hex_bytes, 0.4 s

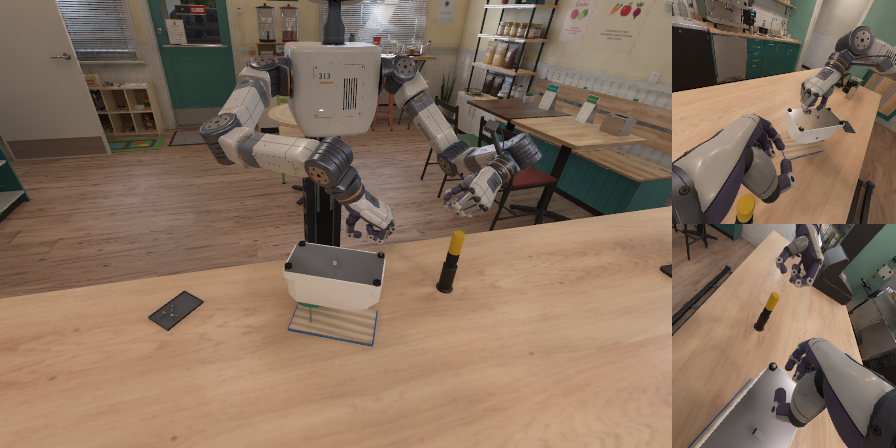R 82 437 608, -8 99 9, 100 7 4, 17, tips 18 25 107, 17 69 108, 7 44 74, -10 40 66, -21 40 59. L 273 398 711, -74 64 21, 27 0 96, 6, tips 18 -32 106, 18 -62 107, 6 -43 74, -10 -40 66, -21 -39 59. Base. Camera 687, 1 55 84, 100 -2 0

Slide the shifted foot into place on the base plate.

78841379379576E6E9D3A800800800800800800800800800800800800800800800800800800800800800EEF800800800800800800800800800800800800800800800800800800
